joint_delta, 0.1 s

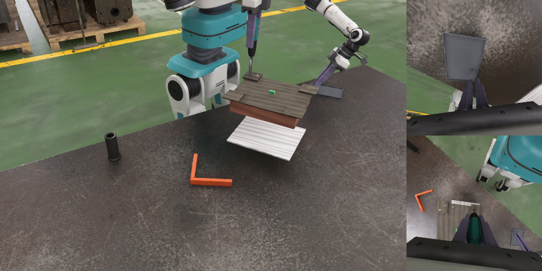R joints 104 42 -84 121 -71 98 -113, 342 -142 325, -3 0 -100, -25 97 0, 27. L joints 57 39 -71 66 -86 92 59, 434 242 44, -40 -31 -86, 60 -80 1, 8. Torso joints 409. Base. Camera 1045 -1125 802, -56 58 -59, 72 69 0

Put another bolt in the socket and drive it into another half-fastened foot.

R485499514502492511379473 L500500500500500500500501 B500500500
